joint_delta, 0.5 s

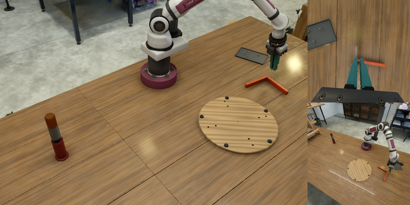R joints -48 47 84 2 45 119, 321 406 76, 1 24 -97, 100 -6 0, 6. Camera 895 -709 867, -59 45 -67, 60 80 1

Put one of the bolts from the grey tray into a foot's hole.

R688430664861365169499
